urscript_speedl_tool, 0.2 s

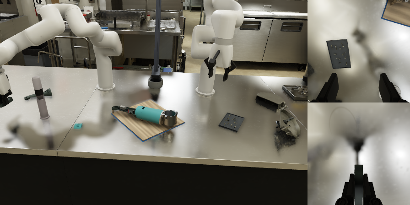R -745 579 1043, 1 100 1, -99 1 15, 12. L 319 417 1048, -1 100 -3, -79 1 61, 65. Camera 674, 1 48 88, 100 -3 0

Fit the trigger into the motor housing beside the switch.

speedl(in_tool([-0.001, -0.082, -0.180, 0.08, -0.09, 0.31]), a=5) # right
rq_move(255) # right
speedl(in_tool([0.096, 0.083, 0.032, 0.10, 0.23, 0.55]), a=5) # left
rq_move(95) # left
